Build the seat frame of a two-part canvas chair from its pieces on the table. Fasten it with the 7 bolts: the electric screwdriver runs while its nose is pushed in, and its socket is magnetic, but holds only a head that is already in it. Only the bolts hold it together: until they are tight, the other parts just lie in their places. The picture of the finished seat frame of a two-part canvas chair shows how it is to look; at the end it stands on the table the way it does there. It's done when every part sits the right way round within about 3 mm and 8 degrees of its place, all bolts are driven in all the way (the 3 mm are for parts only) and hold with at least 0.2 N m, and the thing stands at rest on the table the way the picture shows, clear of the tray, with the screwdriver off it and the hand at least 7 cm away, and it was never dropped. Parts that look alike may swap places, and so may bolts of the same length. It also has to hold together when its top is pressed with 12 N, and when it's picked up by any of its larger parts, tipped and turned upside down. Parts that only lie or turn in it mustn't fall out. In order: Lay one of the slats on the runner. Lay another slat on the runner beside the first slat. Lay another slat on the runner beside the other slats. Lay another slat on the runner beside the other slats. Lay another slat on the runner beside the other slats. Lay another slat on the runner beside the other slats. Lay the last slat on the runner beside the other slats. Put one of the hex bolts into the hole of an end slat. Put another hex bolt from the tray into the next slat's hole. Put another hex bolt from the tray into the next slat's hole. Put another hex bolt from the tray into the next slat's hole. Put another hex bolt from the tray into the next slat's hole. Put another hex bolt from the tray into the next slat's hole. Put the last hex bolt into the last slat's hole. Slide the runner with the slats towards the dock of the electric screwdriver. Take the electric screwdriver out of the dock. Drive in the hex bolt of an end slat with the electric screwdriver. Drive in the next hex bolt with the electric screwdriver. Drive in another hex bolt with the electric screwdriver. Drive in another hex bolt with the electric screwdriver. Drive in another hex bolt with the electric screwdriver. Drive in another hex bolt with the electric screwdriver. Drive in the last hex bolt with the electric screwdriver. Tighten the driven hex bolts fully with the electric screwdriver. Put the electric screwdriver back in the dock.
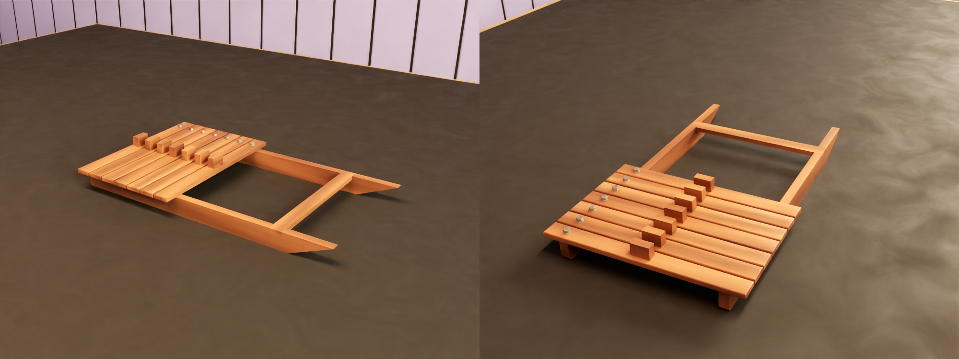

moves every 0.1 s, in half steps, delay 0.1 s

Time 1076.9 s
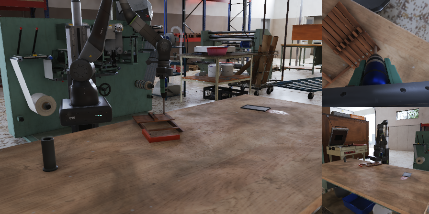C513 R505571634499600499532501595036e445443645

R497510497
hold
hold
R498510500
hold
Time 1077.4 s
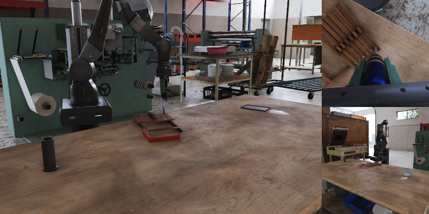C513 R505571634499600500532500595036e445443645

hold
hold
hold
hold
hold
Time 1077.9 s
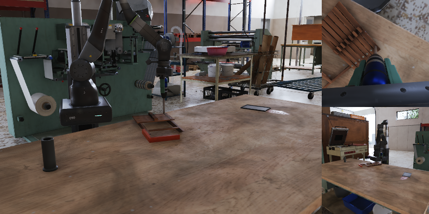C513 R505571634499600500532501595036e445443645

hold
hold
hold
hold
R496508499502500498500
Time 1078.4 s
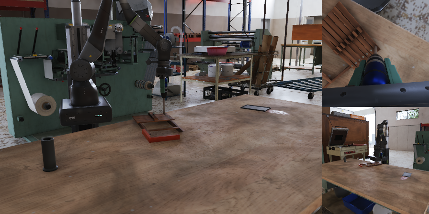C513 R505571634499600500532501595036e445443645

R489506496504500491500
R480506492506500482500
R471504488511500475500
R468504487512500471500
R469502489512500471500
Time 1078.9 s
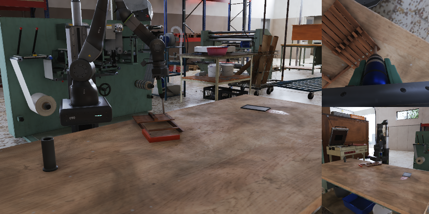C513 R502571633511599504531492595036e439440644

R469502489510500473500
R471504490511500475500
R477500491508500482500
R490484492
R503472495499500504500
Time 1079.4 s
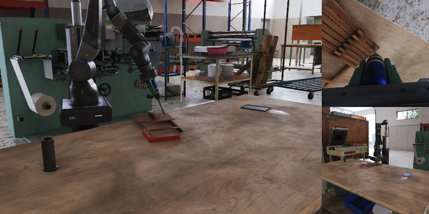C513 R495571631536592514527475593036e429437640

R518472500493500516500
R529478500489500525500
R534484498488500529500
R536488498488500529500
R534492498490500527500
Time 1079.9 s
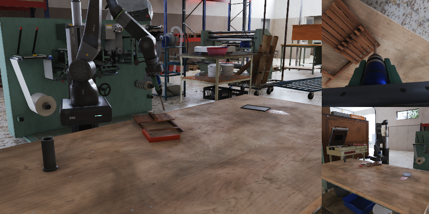C513 R500565630520598508530486594036e430437641

R529494500491500523500
R520496499493500516500
R512496499496500511500
R508496498497500507500
hold
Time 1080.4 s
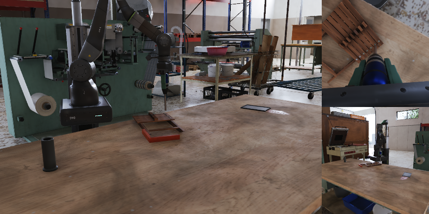C513 R507564630501600501532499595036e441441643

hold
R500498500500500500500
hold
hold
hold
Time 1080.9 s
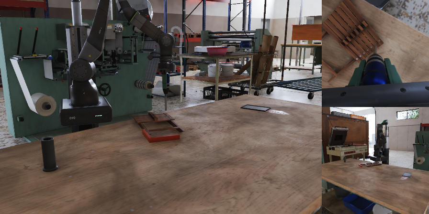C513 R508564630499600500532500595036e443442643

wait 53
R495496507
R491498514
R492498518
R493498516
R494496512
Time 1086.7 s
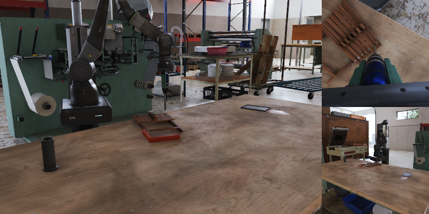C513 R507564633499600500532500595036e442441644

R495496507
hold
hold
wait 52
R496506501
R493516504
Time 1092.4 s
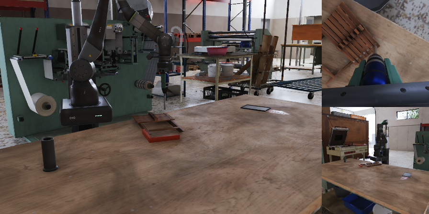C513 R507564634499600500532500595036e441441645

R493520504
R494518501
R496516499
R498514498
R498514498
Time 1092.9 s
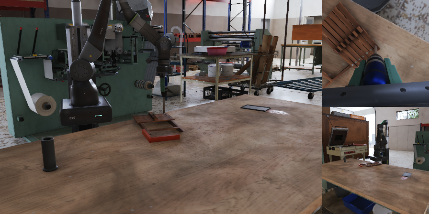C513 R506569635499600500532500595036e444442645

R498516500
R498516500
hold
hold
hold
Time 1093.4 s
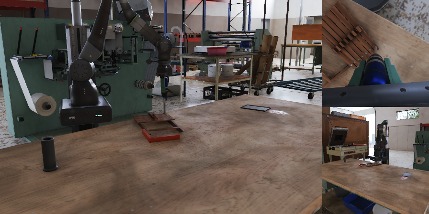C513 R507570635500600500532500595036e445443645

hold
hold
hold
hold
hold
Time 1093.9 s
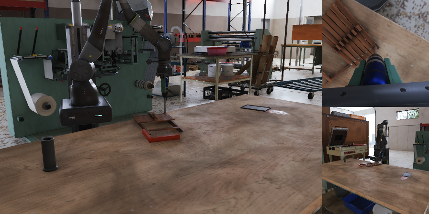C513 R506570634501600499532501595036e445443646

hold
hold
hold
hold
R496514501
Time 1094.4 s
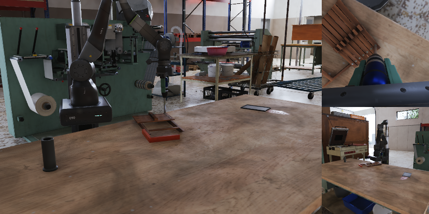C513 R506570634500600498532502595036e445443646

R502512498
R501510496
hold
R497510505
hold
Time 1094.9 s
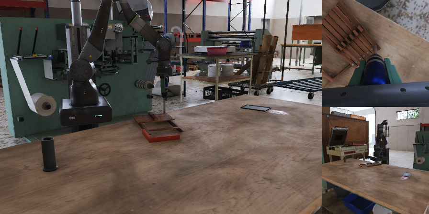C513 R506570634499600499532502595036e445443646

R500510502
R494510499
hold
R497510503
R498510498
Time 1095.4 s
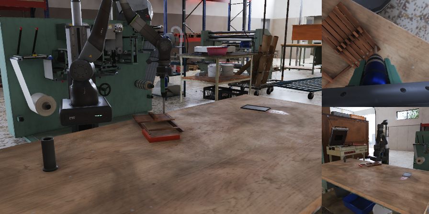C513 R506570635498600499532501595036e445443646

R491510496
hold
R500510498
hold
R496510499
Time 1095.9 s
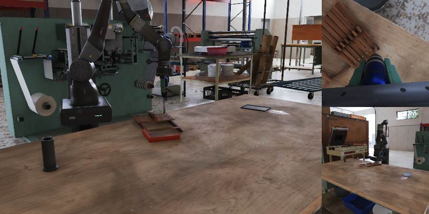C513 R506570634500600499532501595036e445442646

R502510502
R500508498
hold
R500510502
hold
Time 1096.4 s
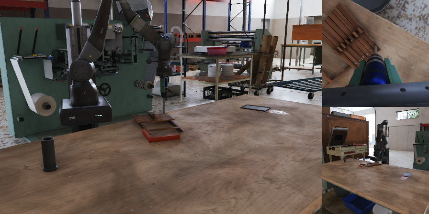C513 R506570635499600500532500595036e445443645

hold
hold
hold
hold
hold
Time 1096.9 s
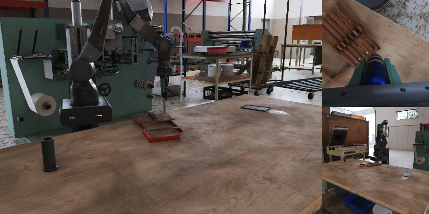C513 R506570634499600498532502595036e445443646

hold
R494510499
R496510501504500499500
R491508496504502489500
R474506494505502485500
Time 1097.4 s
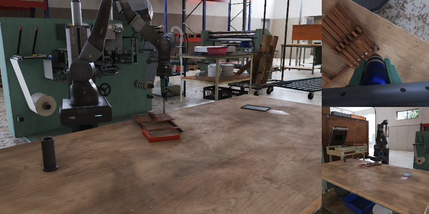C513 R506570635500600500532500595036e445443645

R468504495511500477500
R468502493512500471500
R469502491513500468500
R469502489511500469500
R471502490508500473500
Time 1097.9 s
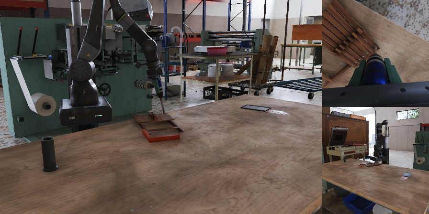C513 R499570633523597507531486594036e433438643

R476494493506500480500
R487480495
R502472500499500504500
R515474505494500518500
R526478506492500527500
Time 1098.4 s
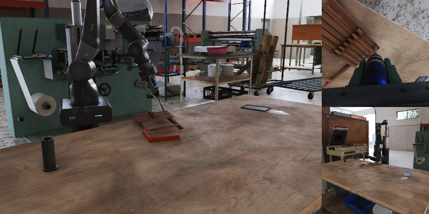C513 R495567632535593511528478593036e425436641

R532486505490500529500
R534490506490500529500
R532494507492500528500
R528496506493500524500
R519496504494500518500
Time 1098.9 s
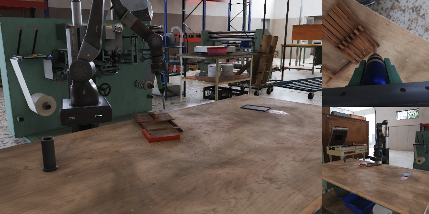C513 R503564633509600503532494595036e435439644

R511496502496500511500
R505498503499500506500
hold
hold
R498498500500500500500
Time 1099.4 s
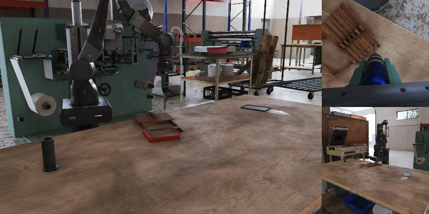C513 R507564634499600500532500595036e441441645

hold
hold
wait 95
R498500500
R497510503
R495520505
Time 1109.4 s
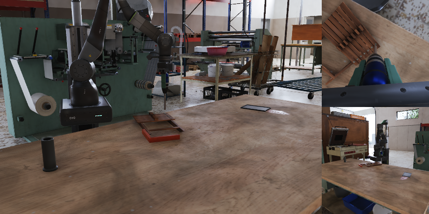C513 R507565635499600500532500595036e441441645

R495522503
R496516501
R498512498
R498512500
R498514500
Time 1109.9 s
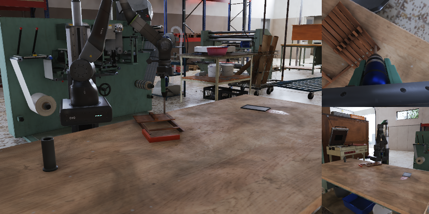C513 R506570635499600500532500595036e445443646

R498514498
R498510498
hold
hold
hold
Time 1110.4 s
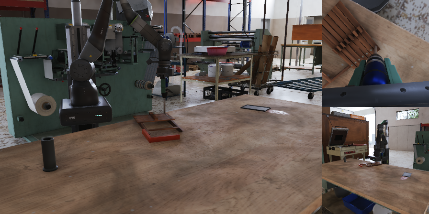C513 R506571635499600500532500595036e446443646

hold
hold
hold
hold
hold
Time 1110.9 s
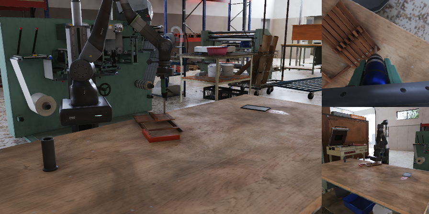C513 R506571635499600500532500595036e446443646

hold
hold
hold
hold
R489508496502500491500
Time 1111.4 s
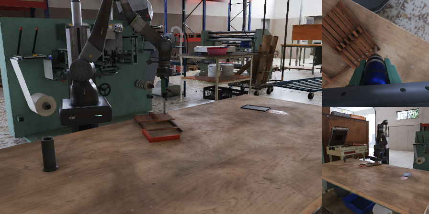C513 R506571635499600500532500595036e446443646

R480506494504500483500
R471506490509500475500
R469506489510500473500
R467504489510500471500
R467504491508500472500
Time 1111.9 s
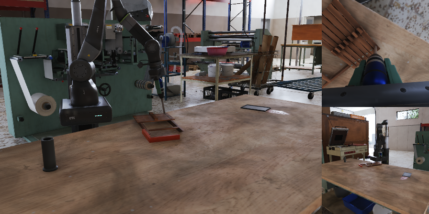C513 R501571633519598506530488594036e437439643

R470504493508500473500
R474500494508502480500
R485488495
R499472496498500502500
R516470496495500513500
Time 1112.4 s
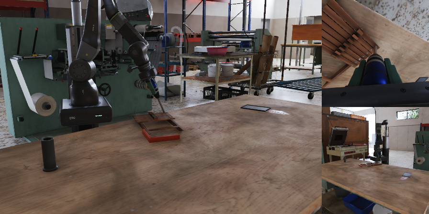C513 R495570632536593512528477593036e428436641

R530476497493500522500
R536484496490500529500
R536486496491500531500
R534490494492500528500
R530494495494500526500
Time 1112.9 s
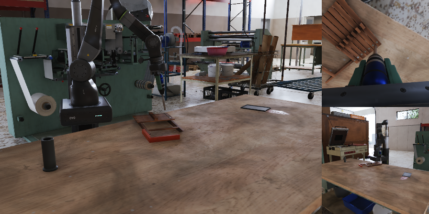C513 R503565631513599504532492594036e432438642

R522496497494500520500
R514496499494500512500
R508496498497500507500
R504498499499500504500
hold
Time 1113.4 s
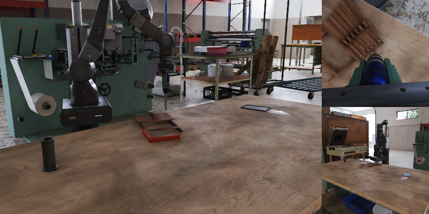C513 R508564630499600500532500595036e442441643

hold
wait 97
R498500500
R497510503
R493518504
R494520501
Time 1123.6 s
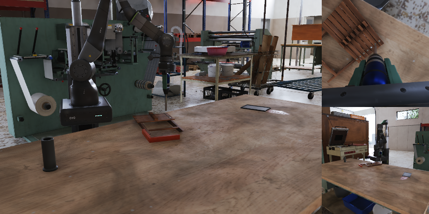C513 R508565631499600500532500595036e443442644

R496516501
R498514500
R498512500
R498516498
R498516498
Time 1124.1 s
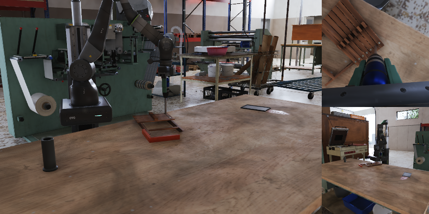C513 R508570631499600500532501595036e446443644

hold
hold
R498512500
R498510500
hold
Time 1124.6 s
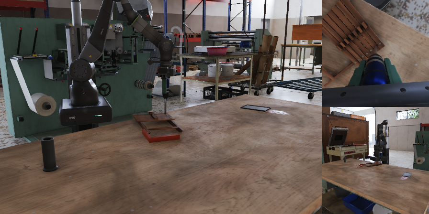C513 R508571631498600500532501595035e447444644

hold
hold
hold
hold
hold
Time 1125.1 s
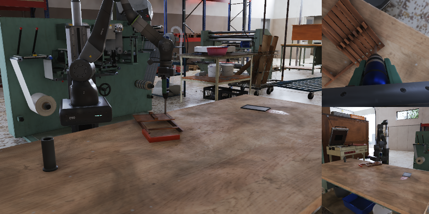C513 R508571631498600499532501595035e447444644

hold
hold
hold
R493510497503500495500
R487508495505500487500
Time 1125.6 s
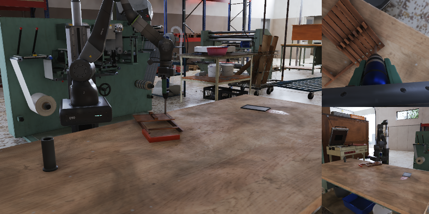C513 R508571631498600499532501595035e447444644

R476506493507500478500
R469504491510500471500
R467504491511500469500
R467504491511500469500
R470504493508500472500
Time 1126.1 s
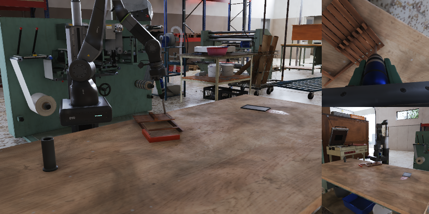C513 R502571629520598506531488594035e436439641

R473502492509500475500
R482494494505502485500
R493478495501502496500
R508470498496500509500
R524472497495498522500
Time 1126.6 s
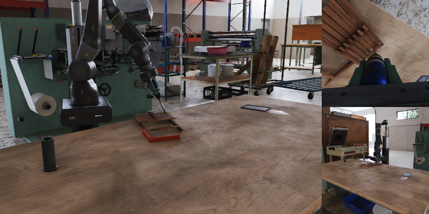C513 R496569628537592511528478593035e428436640

R536480494492500528500
R537486493491500531500
R534490494490500529500
R532492495492500527500
R526494498495500522500
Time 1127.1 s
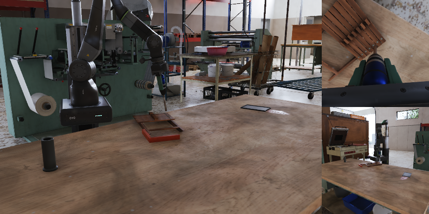C513 R505565627512599504531492595035e436439641

R518496498495500515500
R510498498496500509500
R504498499
R502498500500500502500
hold
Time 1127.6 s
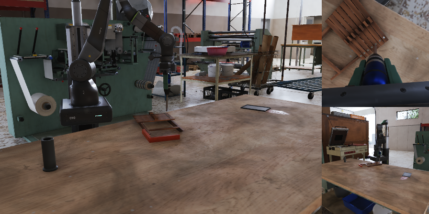C513 R510564626499600500532500595035e444442642

hold
hold
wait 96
R497504503
R495514505
R493518504
